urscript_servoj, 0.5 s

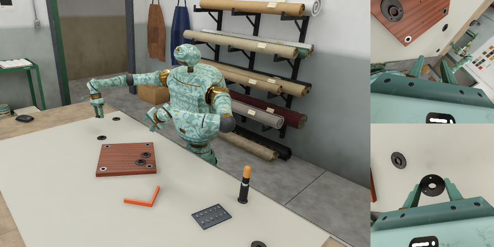R joints 69 68 -53 82 126 -111 43, 515 -460 95, 1 21 -98, 7 -98 -21, 59. L joints 97 53 -84 116 134 -54 87, 467 61 220, -1 -81 -58, 39 -54 75, 42. Torso joints 229. Base. Camera 1249 1229 863, -61 -67 -42, -75 66 4
servoj([1.2129, 1.1954, -0.9275, 1.4377, 2.1913, -1.9383, 0.7437]) # right
rq_move(119) # right
servoj([1.6968, 0.9223, -1.4698, 2.0217, 2.3317, -0.9354, 1.5243]) # left
rq_move(158) # left
set_torso([0.229])
set_base([0.000, 0.000, 0.0000])

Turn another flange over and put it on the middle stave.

servoj([1.1595, 1.1939, -0.8557, 1.6087, 2.4640, -1.7990, 0.7170]) # right
rq_move(142) # right
servoj([1.3489, 0.9548, -1.1472, 2.0595, 2.6058, -0.7192, 1.2882]) # left
set_base([0.000, 0.000, 0.0002])
